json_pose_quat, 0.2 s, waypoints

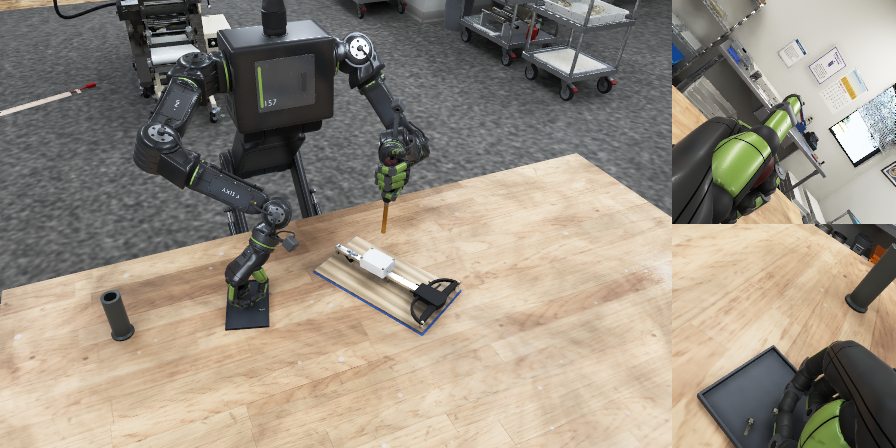R 555 -245 10, 21 3 -98, 15 -99 0, 0, tips 18 40 105, 19 53 107, 7 45 63, -10 43 56, -22 42 51. L 574 28 311, 34 -93 11, -94 -35 -6, 0, tips 67 -95 79, 21 -44 80, 5 -37 74, -12 -36 72, -30 -50 78. Base. Camera 1402 -383 907, -73 30 -62, 37 93 1
{"right": {"position": [0.555, -0.245, 0.010], "rotation": [0.006, -0.992, -0.073, -0.104], "gripper": 0.000, "thumb": [0.018, 0.040, 0.105], "index": [0.019, 0.053, 0.107], "middle": [0.007, 0.045, 0.063], "ring": [-0.010, 0.043, 0.056], "little": [-0.022, 0.042, 0.051]}, "left": {"position": [0.574, 0.028, 0.311], "rotation": [0.408, 0.537, -0.399, 0.621], "gripper": 0.000, "thumb": [0.067, -0.095, 0.079], "index": [0.021, -0.044, 0.080], "middle": [0.005, -0.037, 0.074], "ring": [-0.012, -0.036, 0.072], "little": [-0.030, -0.050, 0.078]}, "base": [0.000, 0.000, 0.000]}

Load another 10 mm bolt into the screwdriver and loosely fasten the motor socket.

{"right": {"thumb": [0.019, 0.045, 0.103], "index": [0.020, 0.050, 0.105], "ring": [-0.010, 0.043, 0.055]}, "left": {"position": [0.575, 0.028, 0.311], "rotation": [0.407, 0.538, -0.400, 0.620], "thumb": [0.065, -0.096, 0.080], "index": [0.021, -0.043, 0.077], "middle": [0.005, -0.037, 0.069], "ring": [-0.012, -0.037, 0.069], "little": [-0.029, -0.050, 0.077]}}
